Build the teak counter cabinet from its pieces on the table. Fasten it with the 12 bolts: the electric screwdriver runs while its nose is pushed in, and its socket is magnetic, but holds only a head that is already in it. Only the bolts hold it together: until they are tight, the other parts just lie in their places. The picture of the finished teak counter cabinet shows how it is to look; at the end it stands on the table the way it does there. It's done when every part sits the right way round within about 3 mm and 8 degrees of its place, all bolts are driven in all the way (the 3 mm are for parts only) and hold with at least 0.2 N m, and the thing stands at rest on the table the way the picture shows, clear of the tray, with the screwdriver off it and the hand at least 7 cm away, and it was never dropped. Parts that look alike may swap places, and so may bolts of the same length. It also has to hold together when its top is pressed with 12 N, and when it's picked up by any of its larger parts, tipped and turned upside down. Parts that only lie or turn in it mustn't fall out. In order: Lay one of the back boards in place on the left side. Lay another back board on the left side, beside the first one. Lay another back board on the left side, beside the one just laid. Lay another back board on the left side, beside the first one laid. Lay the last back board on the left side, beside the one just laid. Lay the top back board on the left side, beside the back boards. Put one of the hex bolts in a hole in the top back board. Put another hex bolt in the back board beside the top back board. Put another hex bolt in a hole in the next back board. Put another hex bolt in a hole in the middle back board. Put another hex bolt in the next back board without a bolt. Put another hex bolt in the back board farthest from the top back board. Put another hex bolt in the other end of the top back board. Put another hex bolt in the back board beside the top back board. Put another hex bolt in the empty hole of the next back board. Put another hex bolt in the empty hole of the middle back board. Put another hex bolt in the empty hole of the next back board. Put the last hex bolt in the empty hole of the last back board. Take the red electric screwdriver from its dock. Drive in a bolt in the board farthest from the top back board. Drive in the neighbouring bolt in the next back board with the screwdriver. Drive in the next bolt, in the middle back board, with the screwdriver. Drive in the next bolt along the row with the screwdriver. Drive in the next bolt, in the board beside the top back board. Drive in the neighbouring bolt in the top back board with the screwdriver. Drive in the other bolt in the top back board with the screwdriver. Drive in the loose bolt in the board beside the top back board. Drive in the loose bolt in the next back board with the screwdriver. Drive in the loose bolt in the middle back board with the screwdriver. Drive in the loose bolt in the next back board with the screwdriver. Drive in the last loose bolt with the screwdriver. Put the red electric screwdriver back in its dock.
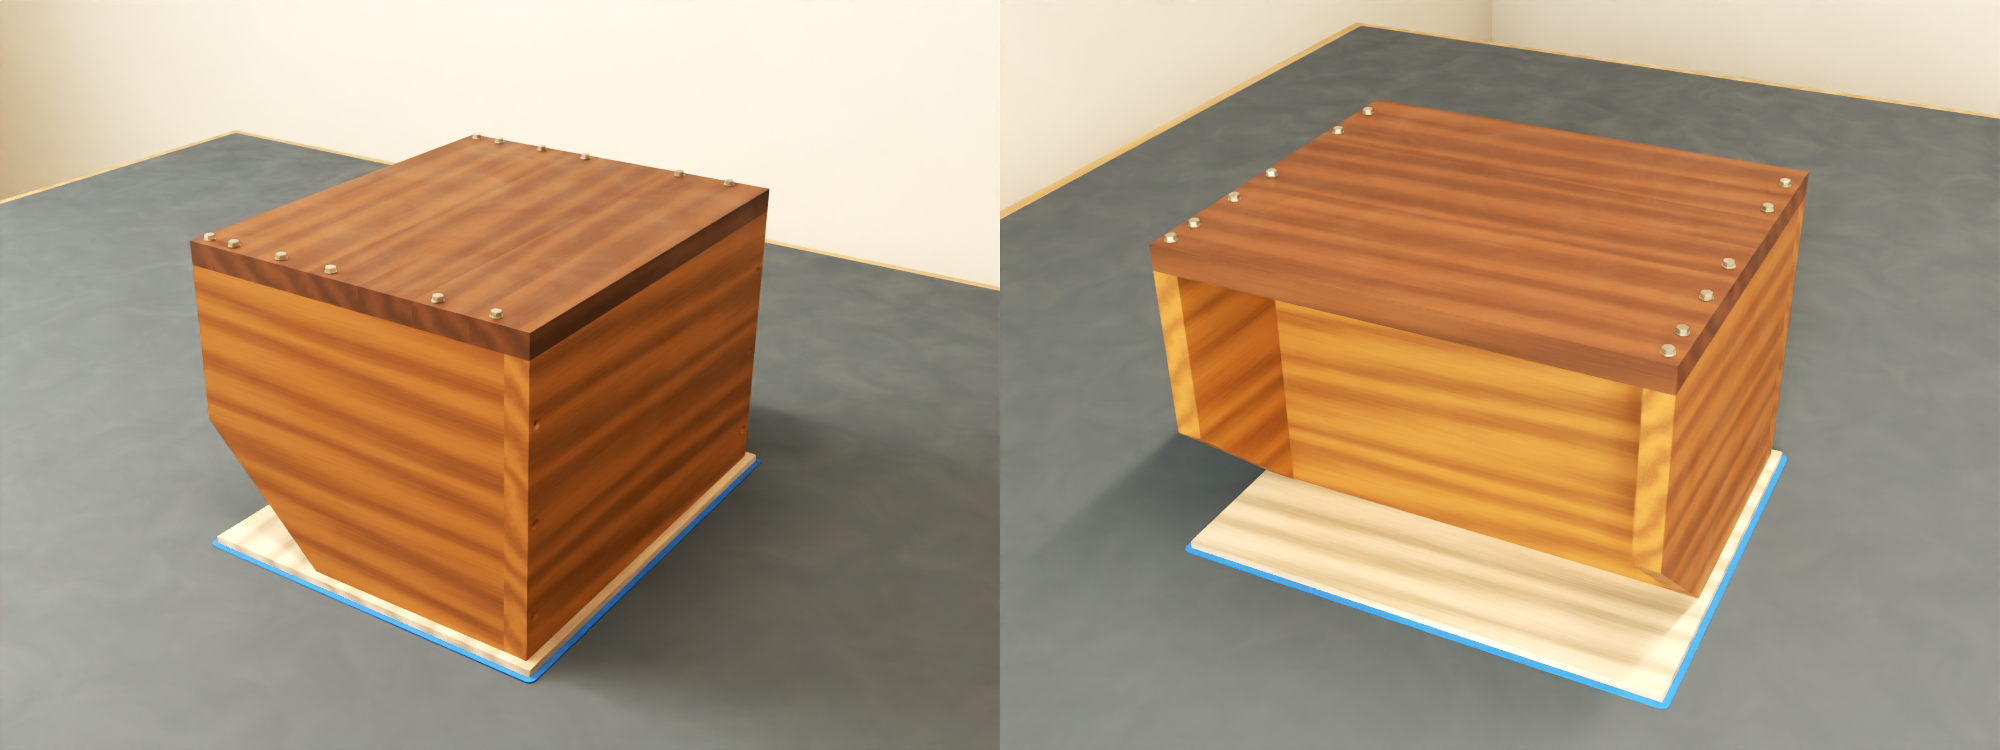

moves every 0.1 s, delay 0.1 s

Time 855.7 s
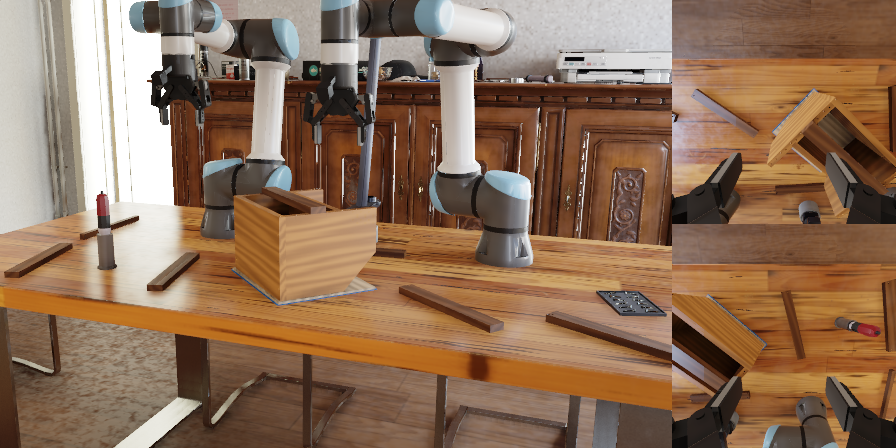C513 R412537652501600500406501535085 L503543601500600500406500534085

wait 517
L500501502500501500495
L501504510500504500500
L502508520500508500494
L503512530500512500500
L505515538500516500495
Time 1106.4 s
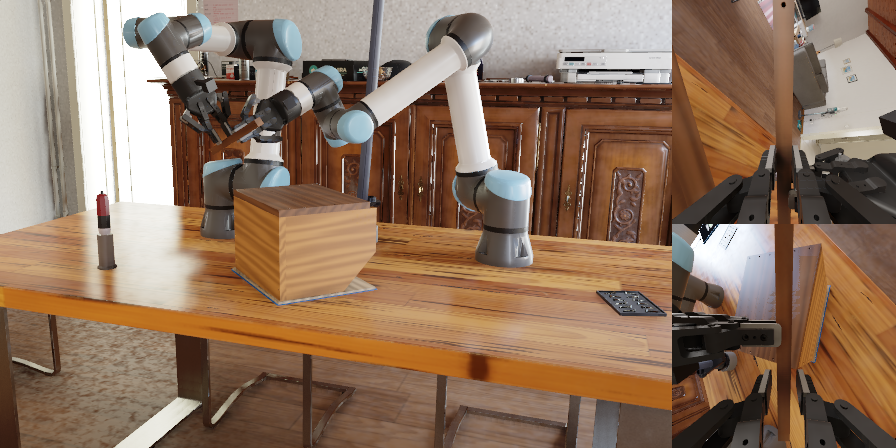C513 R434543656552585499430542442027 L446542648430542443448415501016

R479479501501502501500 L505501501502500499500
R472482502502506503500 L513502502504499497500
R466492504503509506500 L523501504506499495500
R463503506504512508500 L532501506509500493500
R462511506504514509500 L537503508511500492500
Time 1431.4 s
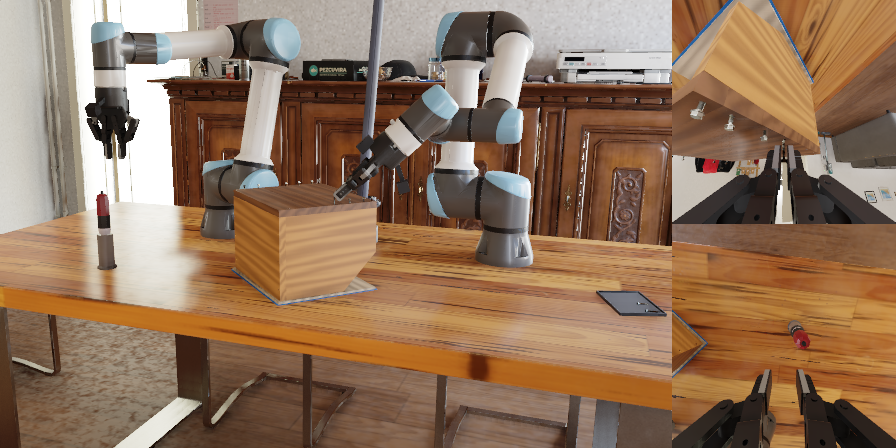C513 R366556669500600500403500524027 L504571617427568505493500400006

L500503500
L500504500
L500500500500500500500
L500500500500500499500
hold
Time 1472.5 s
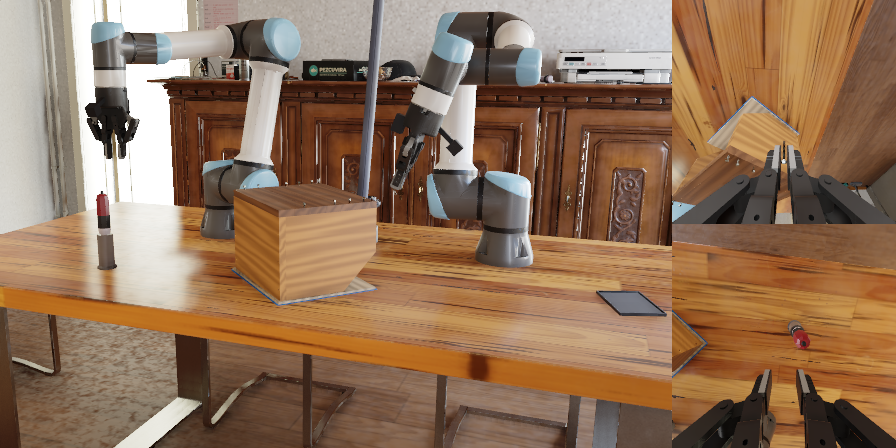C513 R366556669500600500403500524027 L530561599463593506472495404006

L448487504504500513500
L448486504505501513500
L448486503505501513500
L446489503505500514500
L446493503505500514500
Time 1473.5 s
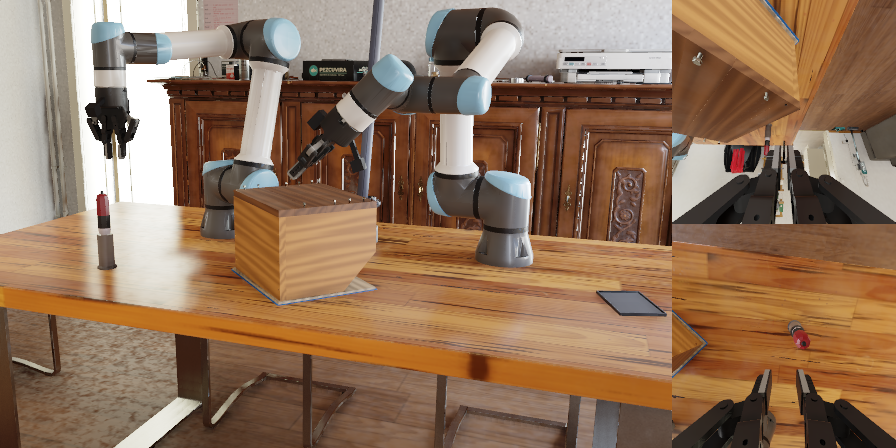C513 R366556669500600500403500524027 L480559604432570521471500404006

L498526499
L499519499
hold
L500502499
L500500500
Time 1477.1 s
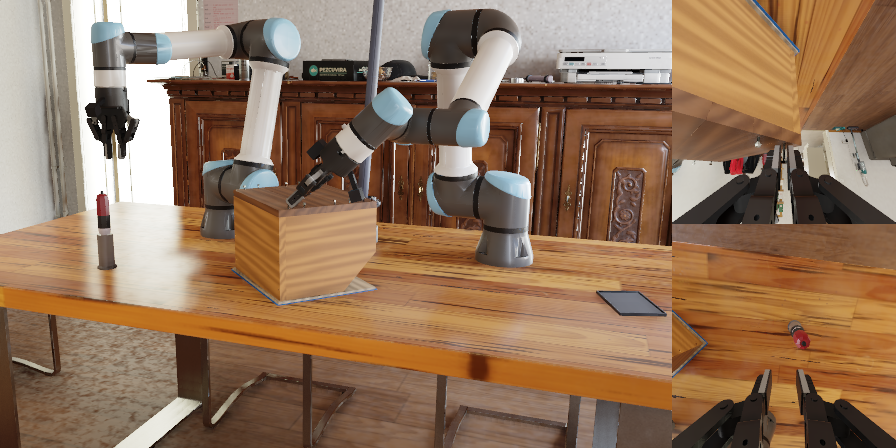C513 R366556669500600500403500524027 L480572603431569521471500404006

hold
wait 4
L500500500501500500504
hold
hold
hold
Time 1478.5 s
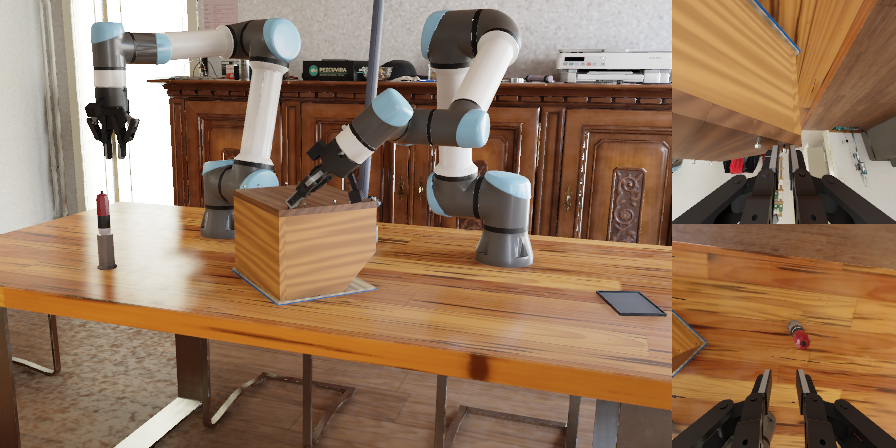C513 R366556669500600500403500524027 L479573603431569522471501404010

hold
hold
hold
hold
hold
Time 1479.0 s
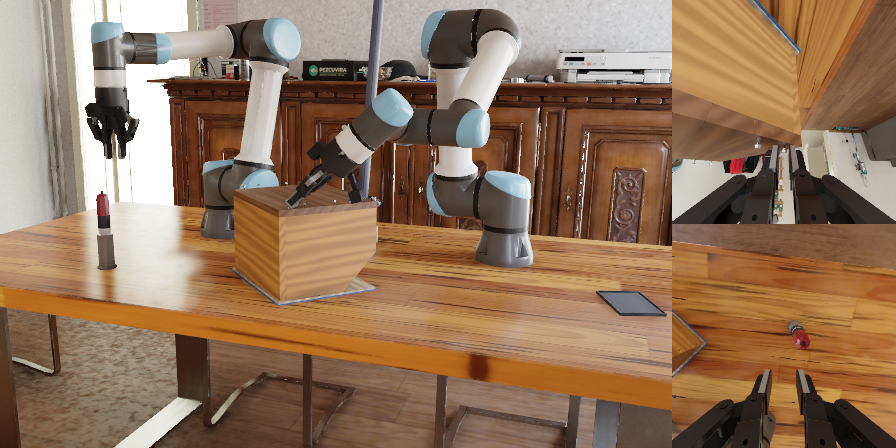C513 R366556669500600500403500524027 L479573603431569522471501404010

hold
hold
hold
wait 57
L500498500
L499490500
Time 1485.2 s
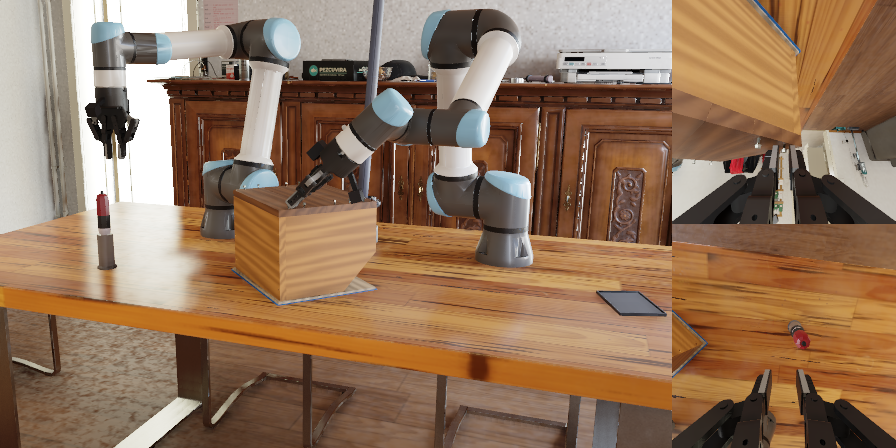C513 R366556669500600500403500524027 L480572603431569522471501404010

R500500500500500500503 L500479500499500500500
L505469500498501500500
R499501500500500500503 L513466499497502498500
R498503500500501500500 L530472496495505495500
R497504500500502500505 L545482494493508492500
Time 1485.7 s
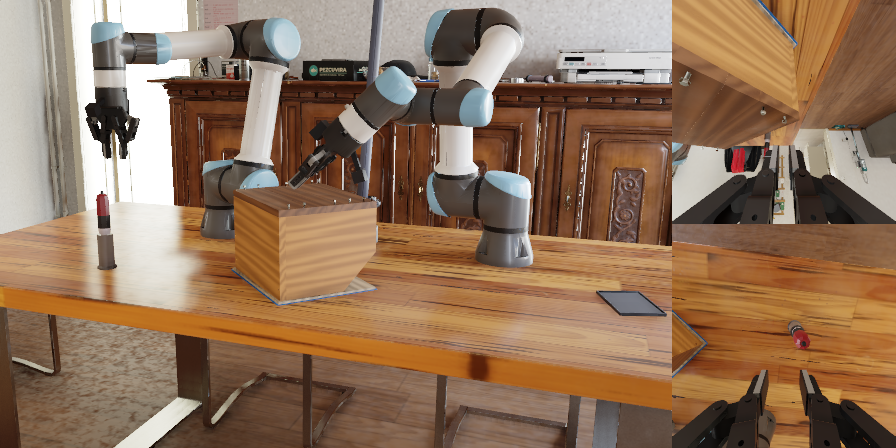C513 R366556669500600500403500524034 L482560603431570520470498405010

R496504499 L552490492492510490500
R496505499500501500504 L554497491493510490500
R496505499500502500500 L556501490493511489500
R496505500500502500503 L556503491492511489500
R496505500 L554503492493511489500
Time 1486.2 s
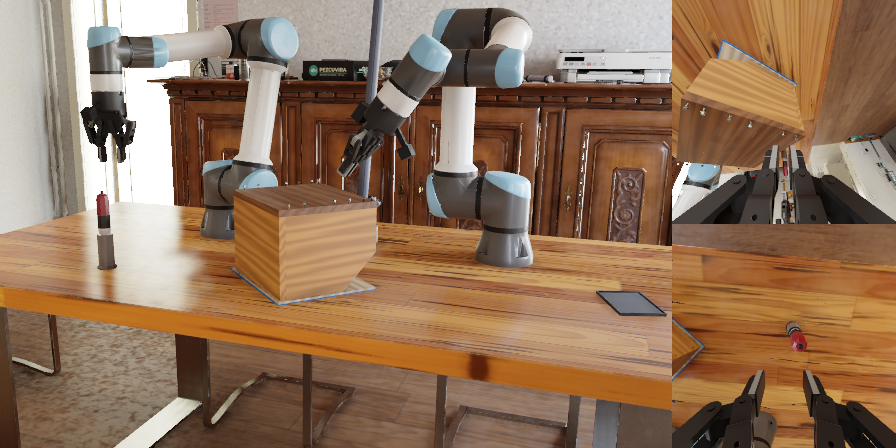C513 R364559669500600500404500527042 L509555599447582520453491412010

R496504499500501500504 L553503492493511489500
R496504499500502500500 L554501491493511489500
R496505499500502501500 L555500491493510489500
R496505499 L556500490493511489500
R496505499500501500500 L555501491493511489500
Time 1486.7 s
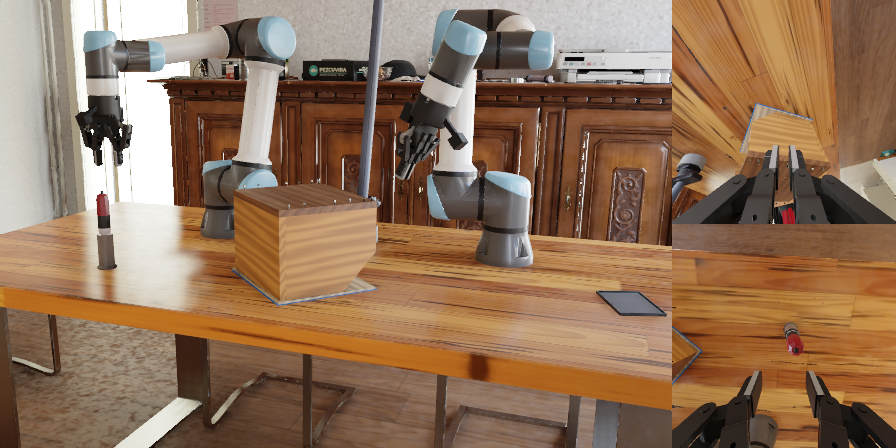C513 R362561668500600500404500530048 L539556594465592516436489424010

R496504500500502500500 L556502490493511489500
R496504500500502500505 L556502489493511489500
R495504499500502500500 L557502489493511489500
R496504499 L554502491494510489500
R496504500500501500500 L551501491494510490500
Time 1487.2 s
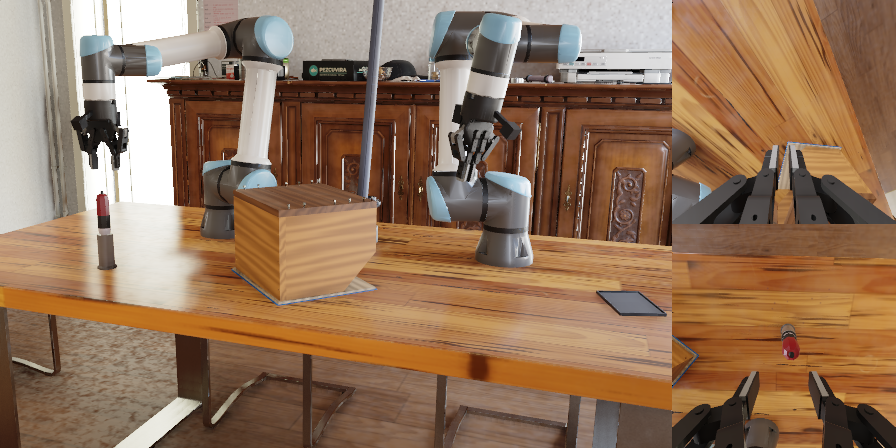C513 R359564668500600500405500533053 L569556589485599508420493440010

R497503500500501500497 L547500492494509490500
R497503499500501500500 L536500494496507492500
L524500496497505494500
R499501500 L512501498
hold
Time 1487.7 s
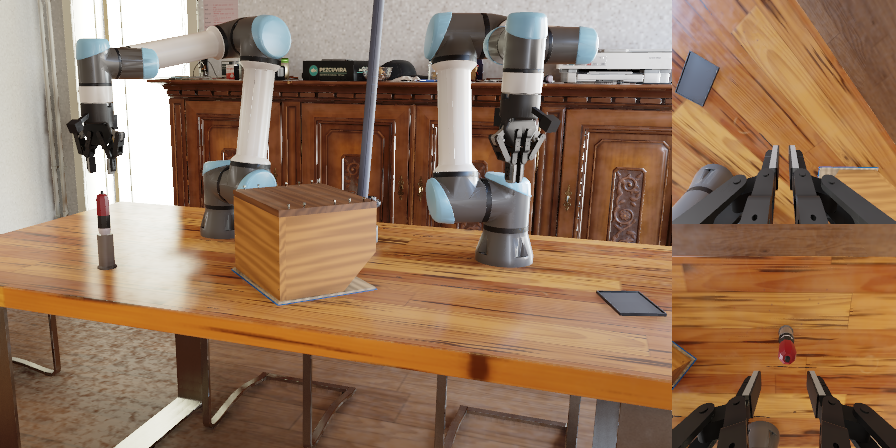C513 R357565668501600500406501534050 L590556585499600501412499453010

hold
hold
hold
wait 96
R500502500500501500497
R500508501500503500500
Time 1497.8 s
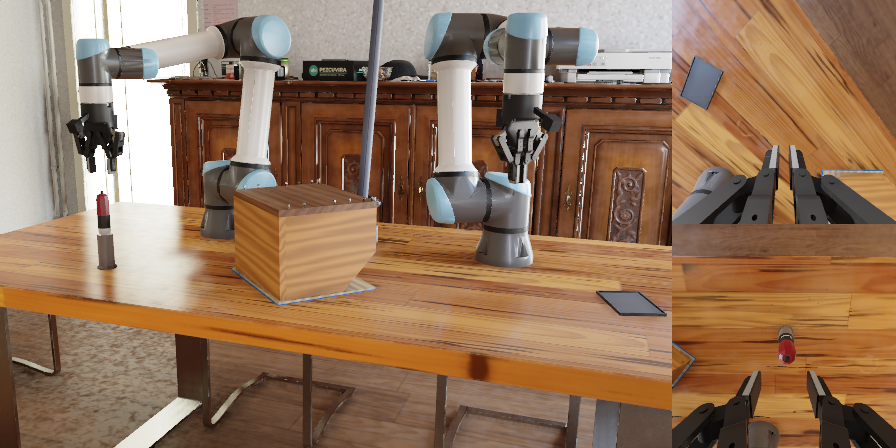C513 R357565668500600500406500534050 L591556585500600500412500453010

R499516502500504500497
R498524503500506501500
R497529503500507501500
R498529502499505500500
R499526501
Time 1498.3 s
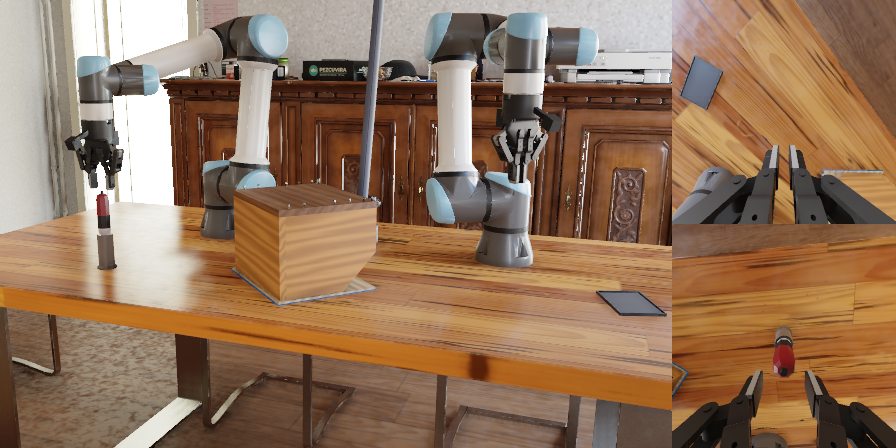C513 R356577669500600500410500543046 L591556585500600500412500453010

R500524500
R500523500
R500521500
R500516500
R500509500
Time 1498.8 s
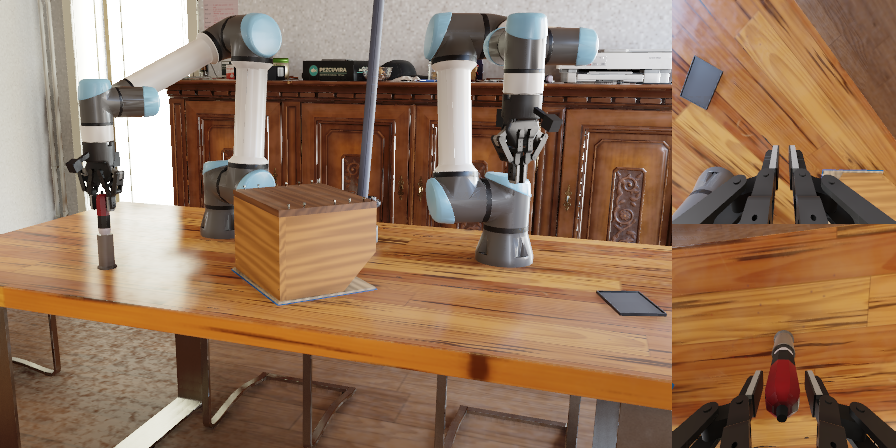C513 R356590669500600500410501544046 L591556585500600500412500453010

hold
R500501500
hold
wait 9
R500500500500500500460
R500500500500500500460
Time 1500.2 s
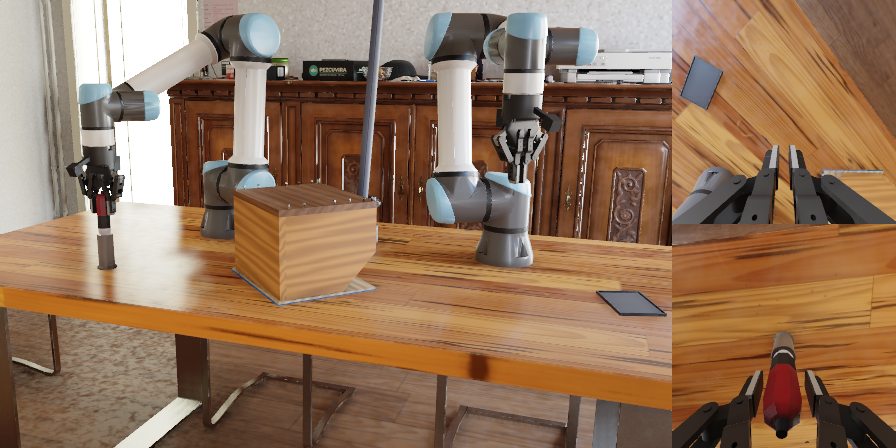C513 R356591669500600499410500544046 L591556585500600500412500453010

R500500500500500500460
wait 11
R500500500
R500493500
R500483500
R500470500
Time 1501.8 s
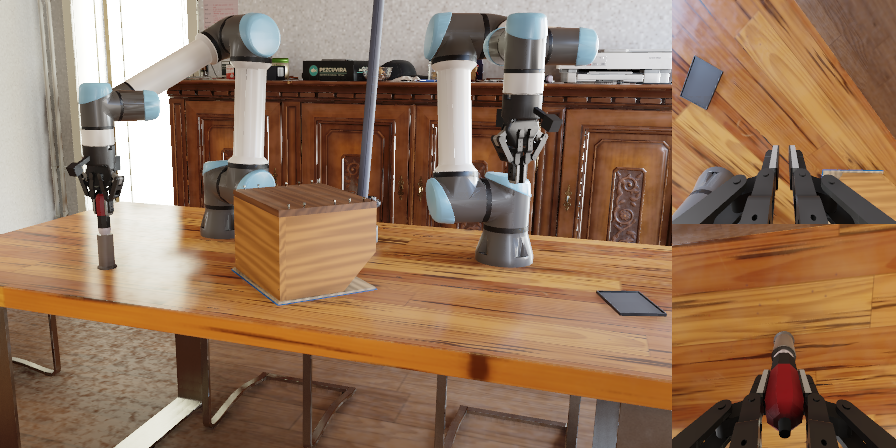C513 R356590669500600499410500544030 L591556585500600500412500453010

R500463500
R499458500
R500457500
R504454500
R510452499
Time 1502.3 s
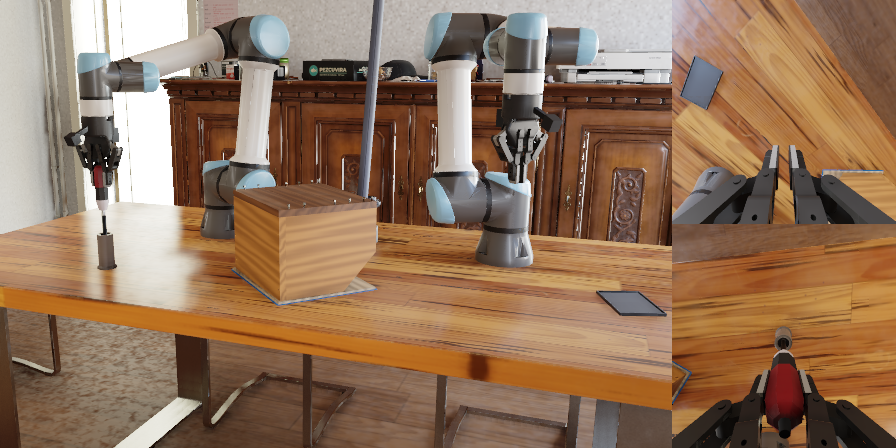C513 R356571669500600499410500544030 L591556585500600500412500453010

R521455497500499500500
R534462496500498500500
R542470496500498500500
R545473497500498500500
R545476498500498499500
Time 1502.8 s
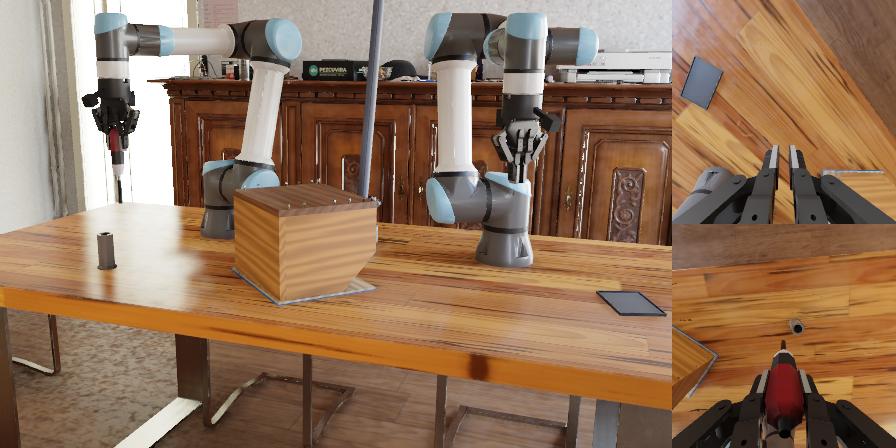C513 R370549668499600499409499542030 L591556585500600500412500453010

R546476499500498499500
R547477498500498499500
R548479497500498499500
R547479497500497499500
R547478497500497499500
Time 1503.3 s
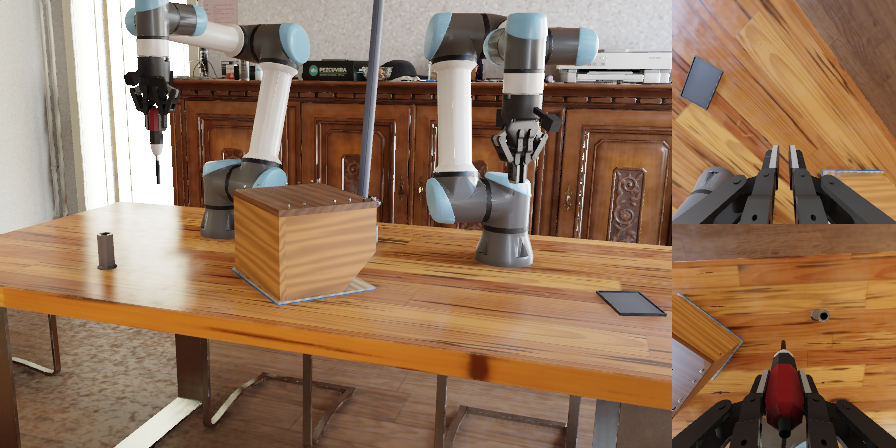C513 R395537667499600500408499539030 L591556585500600500412500453010

R547479497500498499500
R548481497500498499500
R550481497499497499500
R550482497
R550484498500498498500
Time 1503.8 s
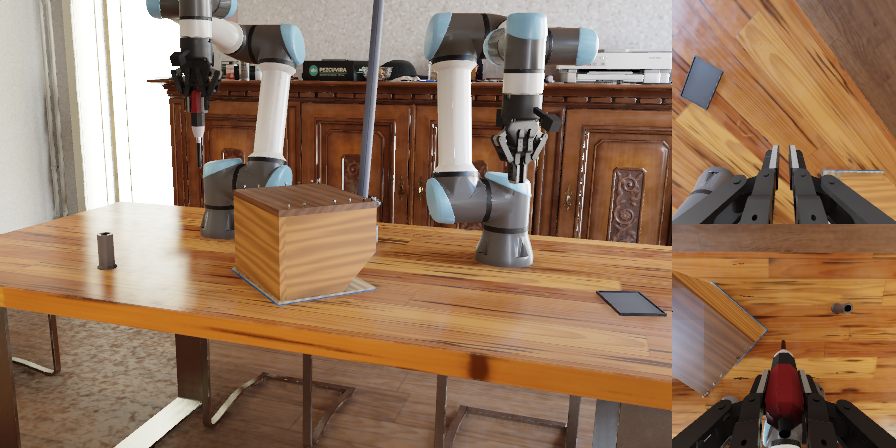C513 R421526666499600499406499534030 L591556585500600500412500453010

R550488498500497498500
R541500499
R530512499500499499500
R517519499501499499500
R507520499
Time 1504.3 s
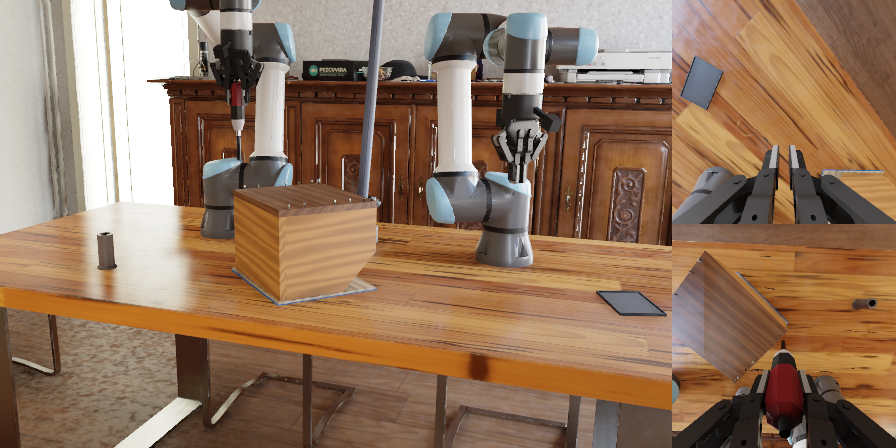C513 R444524665499600499405500531030 L591556585500600500412500453010

R502513499
hold
hold
hold
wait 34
R499505500
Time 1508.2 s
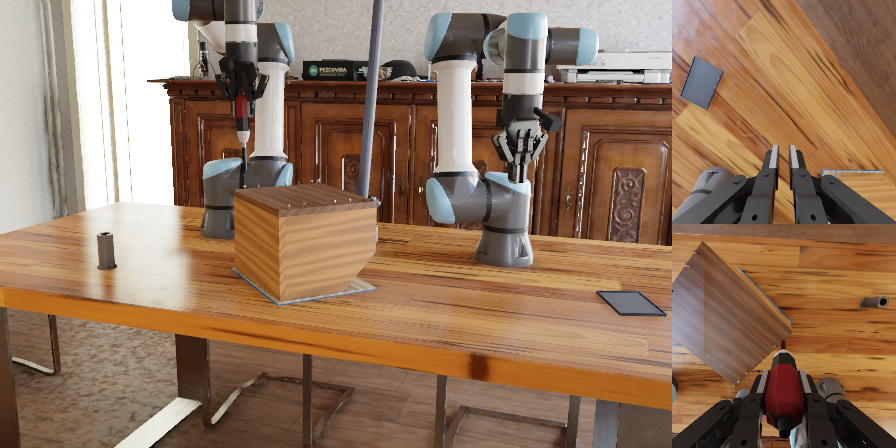C513 R446530665500600500405500530030 L591556585500600500412500453010

R498512501
R499516501
R500514500
R500509500
R500504500
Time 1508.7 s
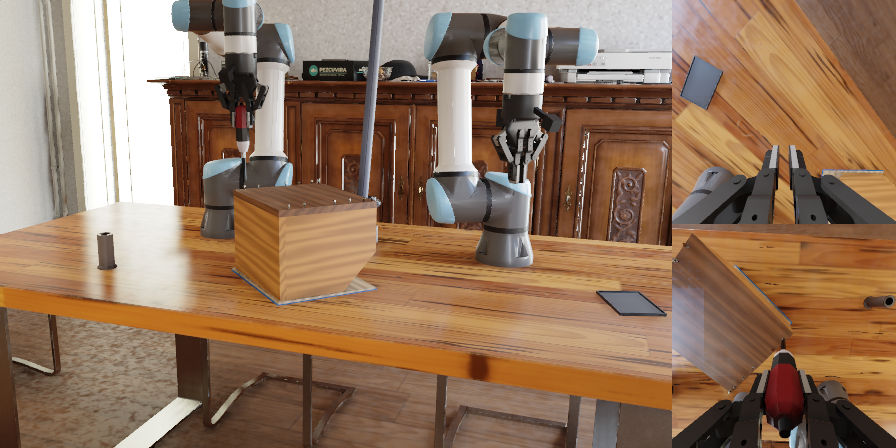C513 R445537665500600500405500530030 L591556585500600500412500453010

R499501500
hold
R500499500
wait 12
R500500500
R500502499
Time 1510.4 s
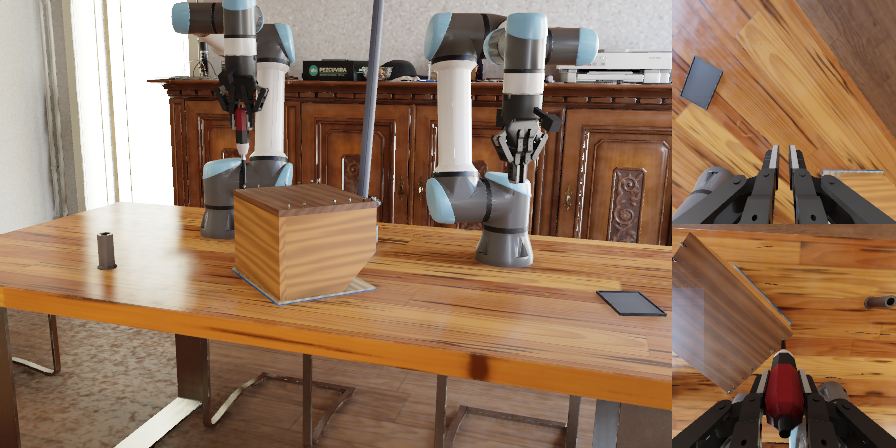C513 R445538665500600500405500530030 L591556585500600500412500453010

R500505499
R500507500
R500507500
R500508500
hold
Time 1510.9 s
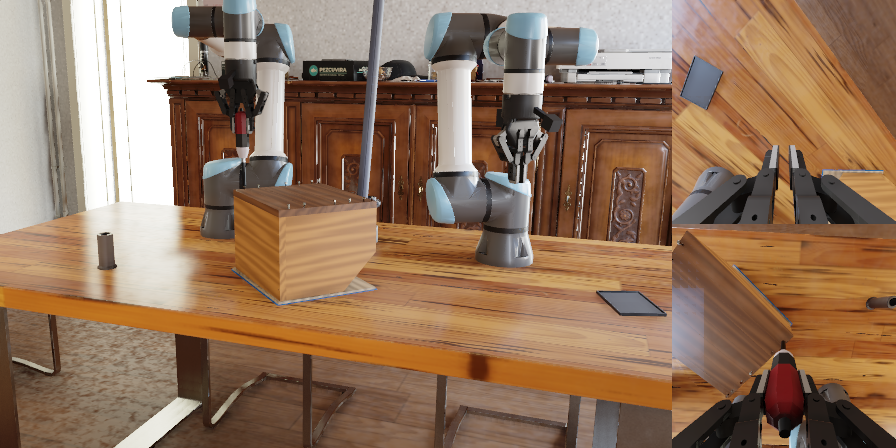C513 R445540665500600500405500530030 L591556585500600500412500453010

R500504501
hold
hold
R500504500
hold
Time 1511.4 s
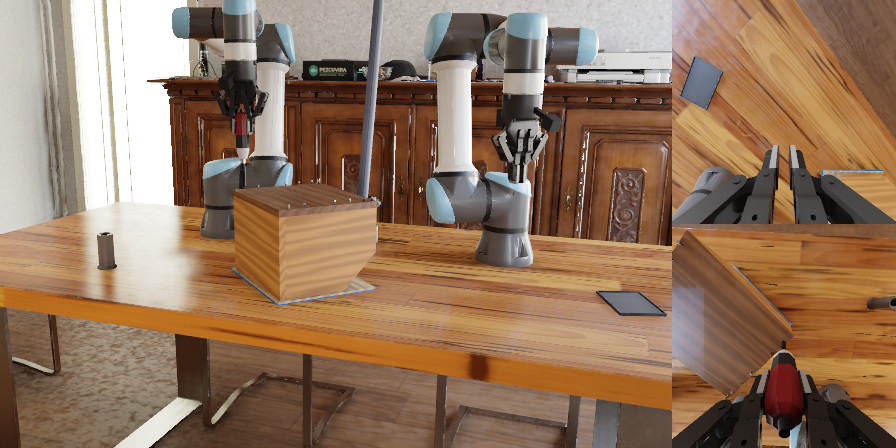C513 R445540665500600499405500530030 L591556585500600500412500453010

hold
hold
R500504501
hold
R500504500
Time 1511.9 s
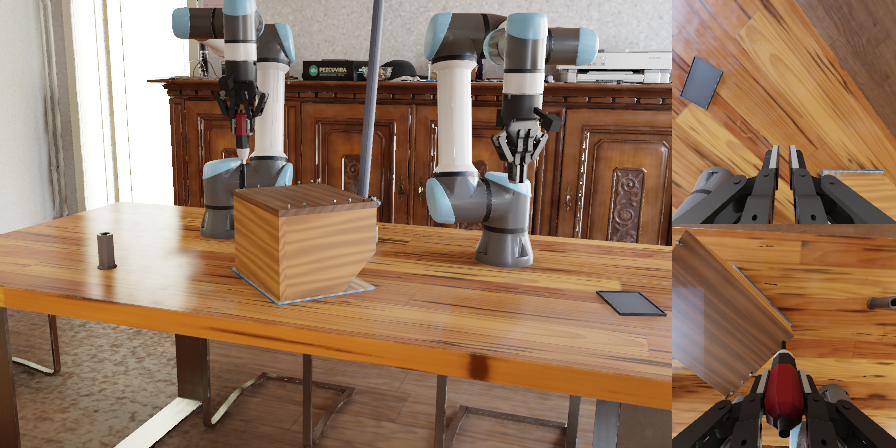C513 R445541665500600499405500530030 L591556585500600500412500453010

hold
hold
hold
hold
hold
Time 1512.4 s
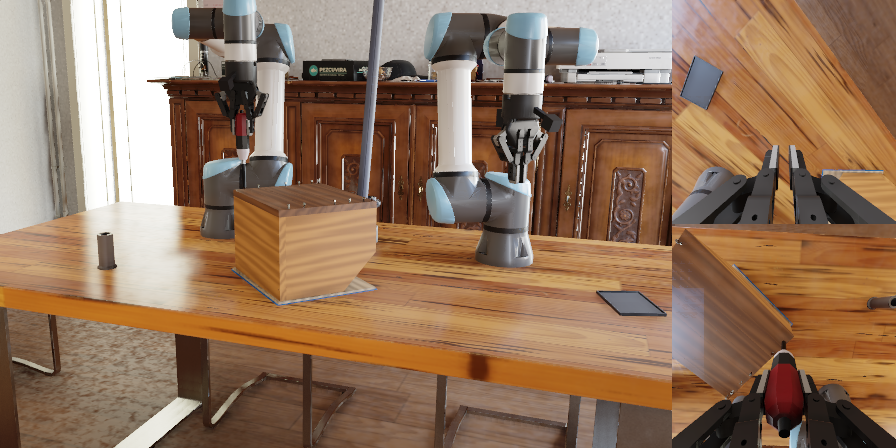C513 R445541665500600500405500530030 L591556585500600500412500453010

hold
hold
hold
hold
R500504501
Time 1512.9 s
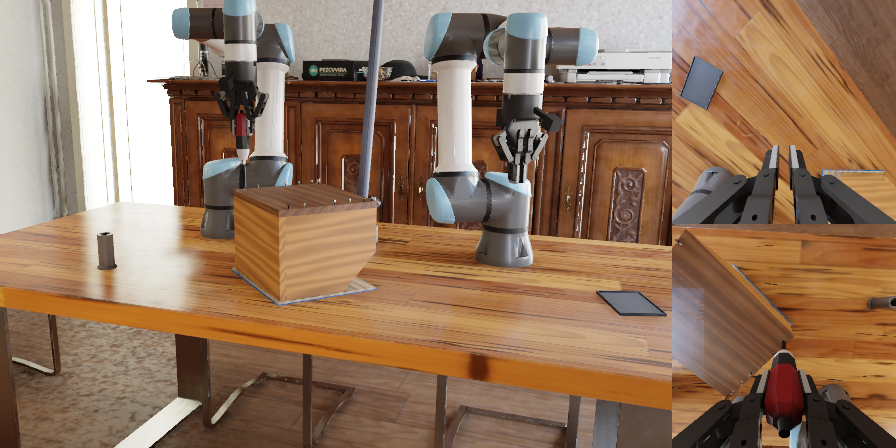C513 R445541665500600500405500530030 L591556585500600500412500453010

hold
hold
hold
R499504500
hold
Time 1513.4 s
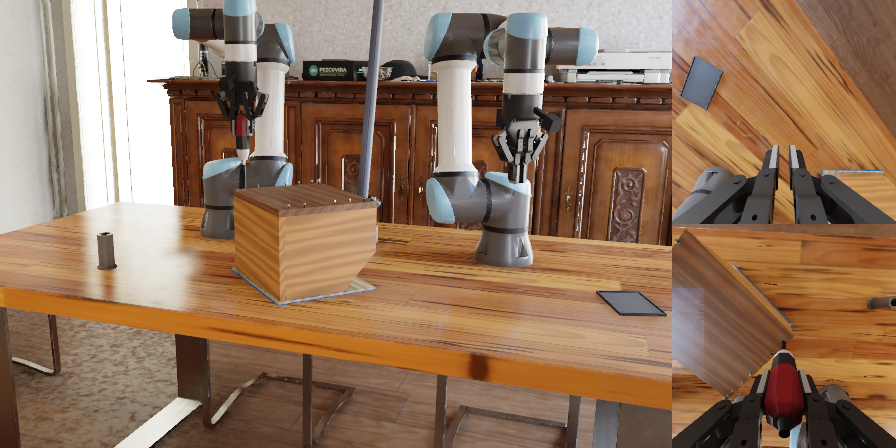C513 R445541665500600499405500530030 L591556585500600500412500453010

hold
R500504501
hold
hold
R500504500
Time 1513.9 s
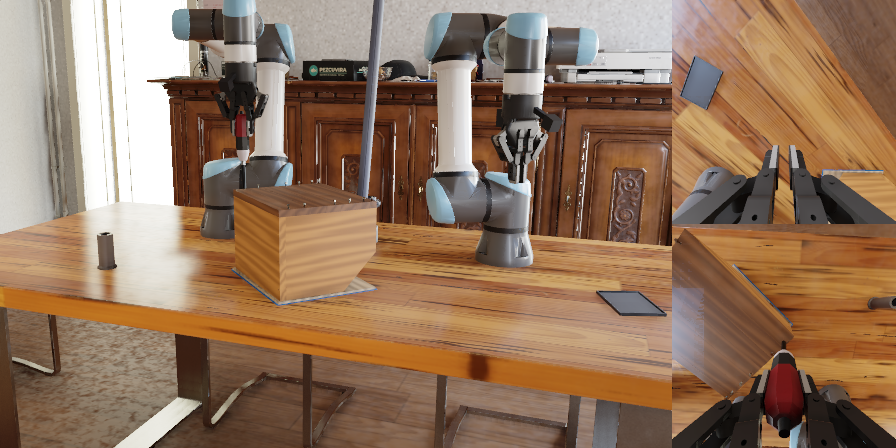C513 R445541665500600499405500530030 L591556585500600500412500453010

hold
hold
R500504501
hold
hold
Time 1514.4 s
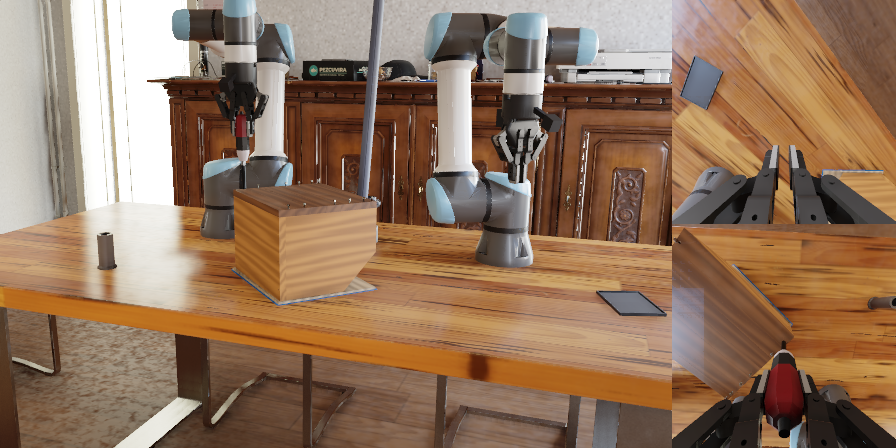C513 R445542665500600499405500530030 L591556585500600500412500453010

R500504500
hold
hold
R499504501
hold
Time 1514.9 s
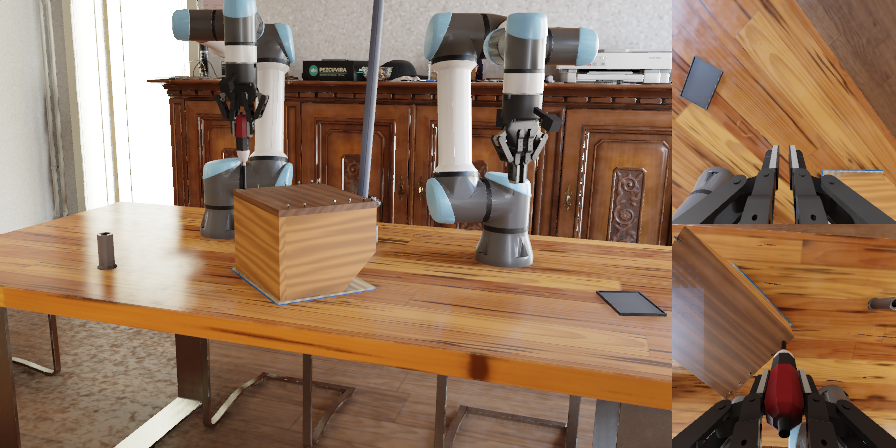C513 R445542665500600500405500530030 L591556585500600500412500453010

hold
R500505500
hold
hold
hold
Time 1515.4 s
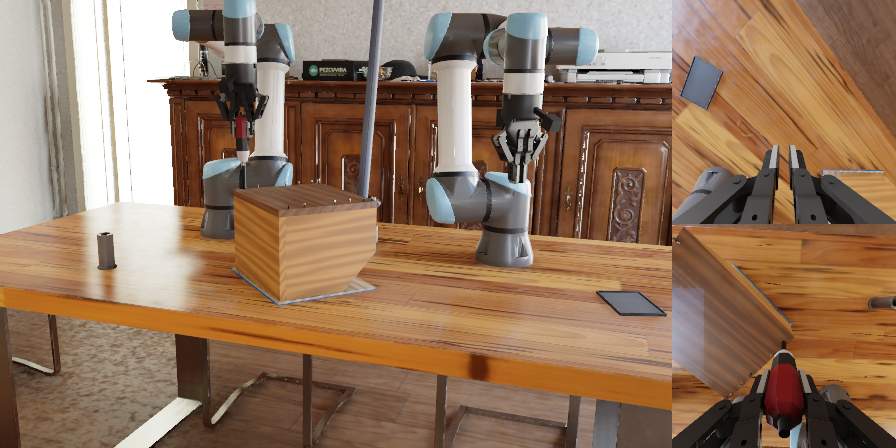C513 R445542665500600500405500530030 L591556585500600500412500453010

hold
hold
hold
hold
hold
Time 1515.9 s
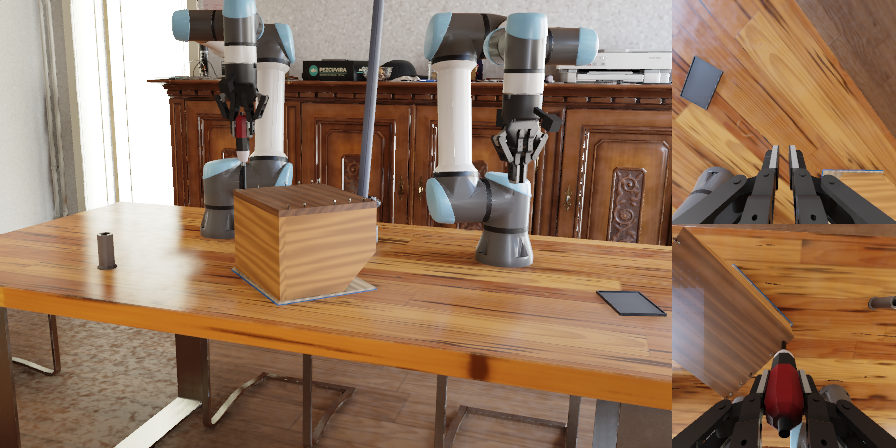C513 R445542665500600500405500530030 L591556585500600500412500453010

hold
hold
hold
hold
hold
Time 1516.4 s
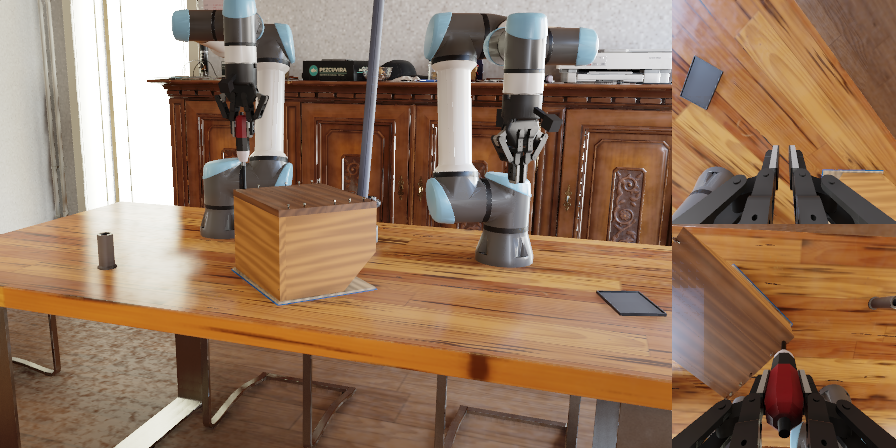C513 R445542665500600500405500530030 L591556585500600500412500453010

hold
hold
hold
hold
hold
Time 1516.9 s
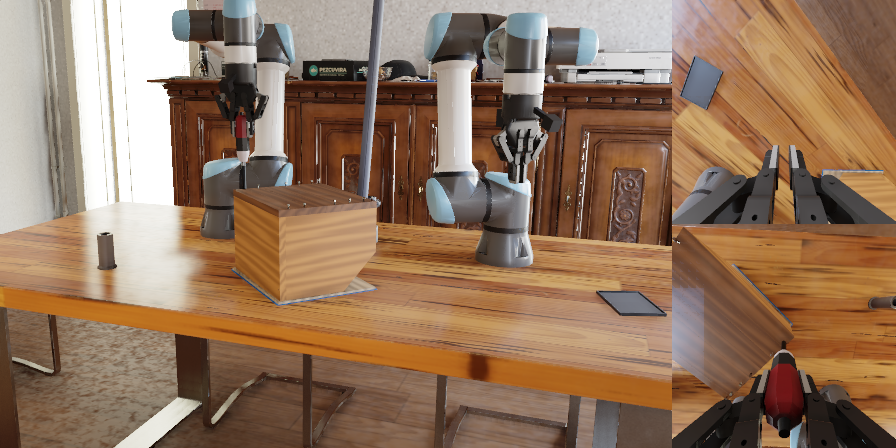C513 R445542665500600500405500530030 L591556585500600500412500453010

hold
hold
hold
hold
hold
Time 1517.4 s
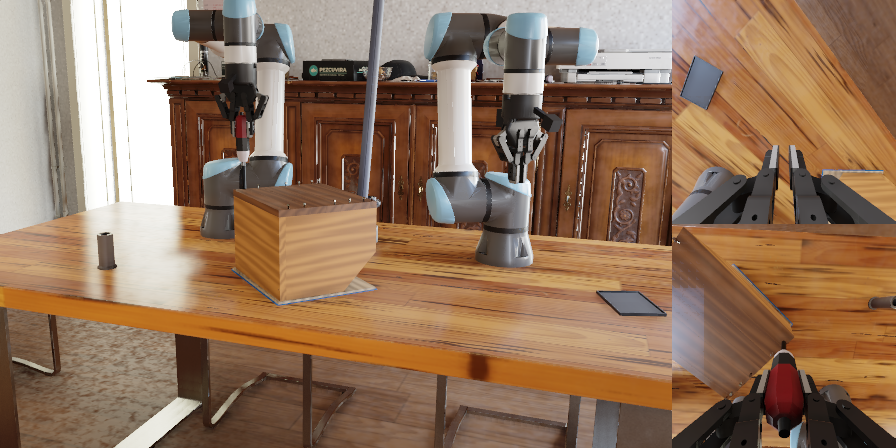C513 R445542665500600500405500530030 L591556585500600500412500453010

hold
hold
hold
R499503501
R499498501
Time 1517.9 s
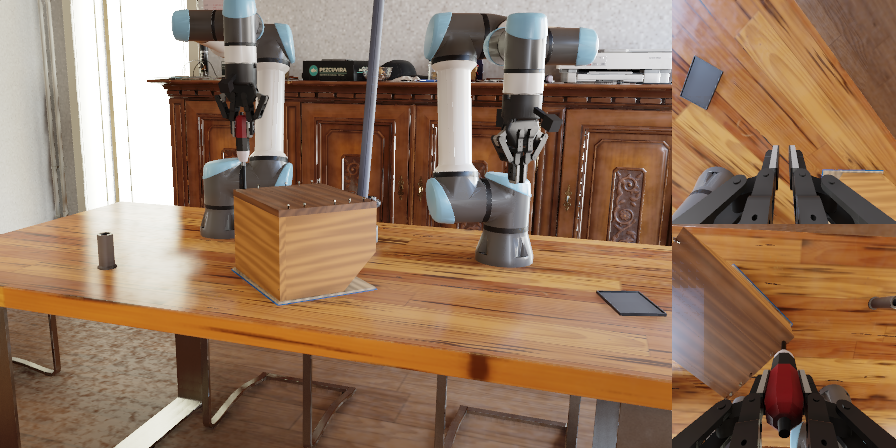C513 R445542665500600500405501530030 L591556585500600500412500453010

R499491500
R501487501
R504485503
R511489506
R518494509
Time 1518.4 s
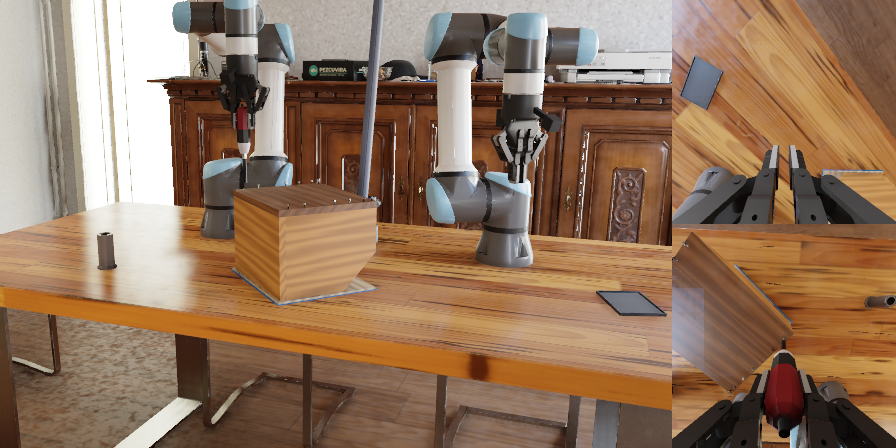C513 R446537666500600500405500530030 L591556585500600500412500453010

R518498509
R513502506
R507503503
R502502501
R500501500
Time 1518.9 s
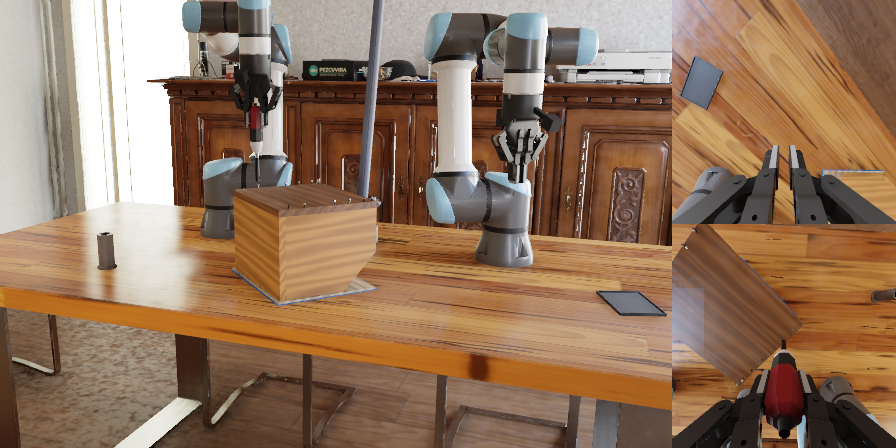C513 R453537669500600500405500530030 L591556585500600500412500453010

hold
R500500500
hold
hold
hold
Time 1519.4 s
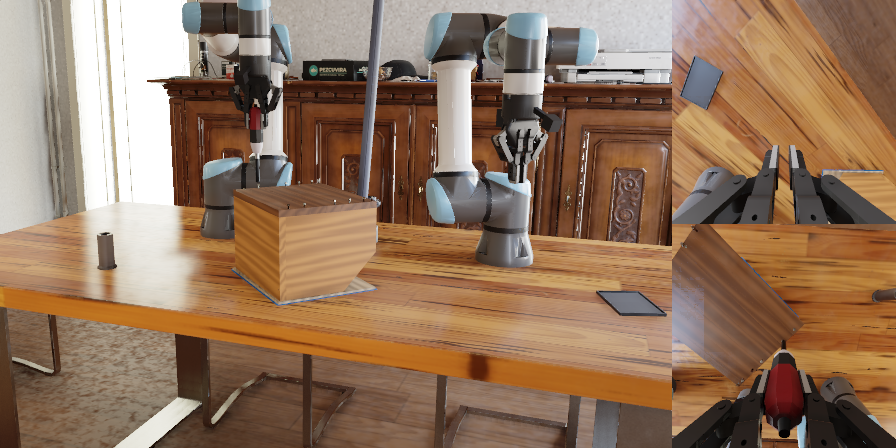C513 R453537669500600500405500530030 L591556585500600500412500453010

hold
hold
hold
hold
hold
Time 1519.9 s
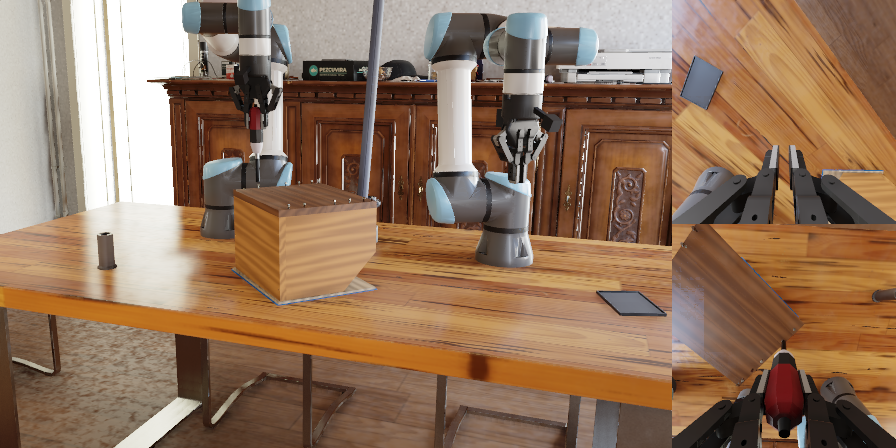C513 R453537669500600500405500530030 L591556585500600500412500453010

hold
hold
hold
hold
R500501500
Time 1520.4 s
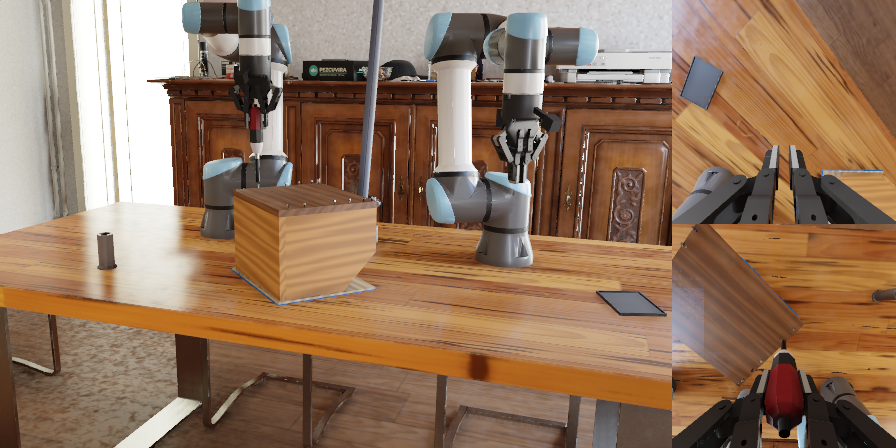C513 R453537669500600500405500530030 L591556585500600500412500453010

R501503500
R501505500
R500506500
R500506500
R500506500
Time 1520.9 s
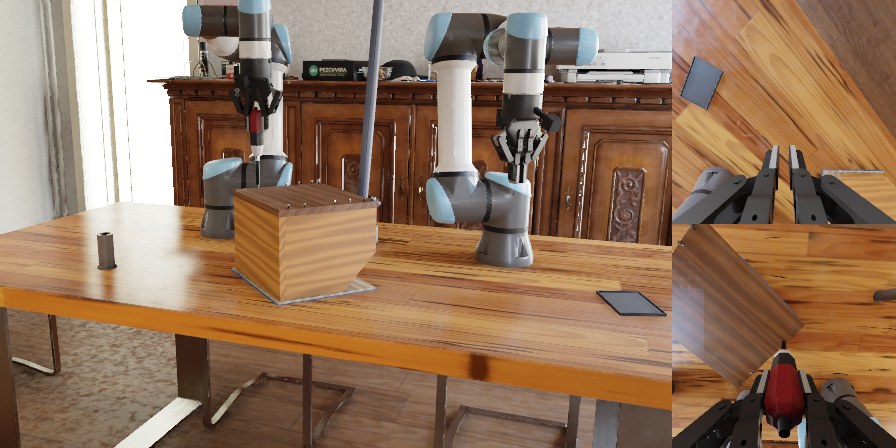C513 R453539669500600500405500530030 L591556585500600500412500453010

R500504500500500500500
R500503500
hold
R500504500
hold
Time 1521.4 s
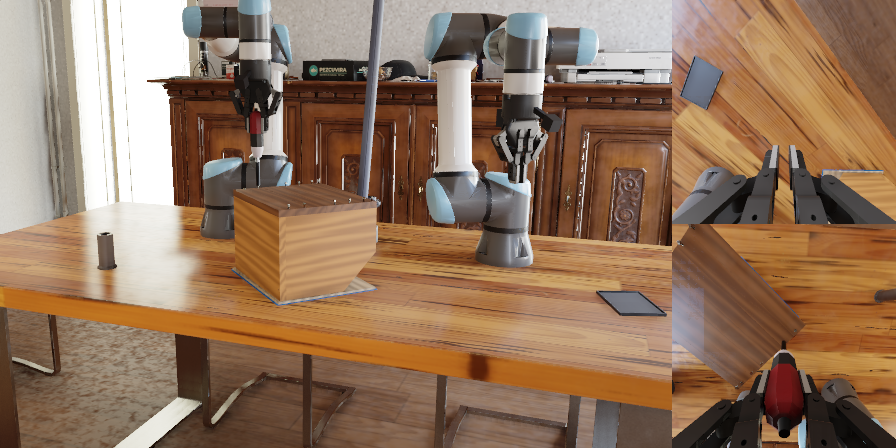C513 R453540669500600500405500530030 L591556585500600500412500453010

hold
hold
R500504500
hold
hold
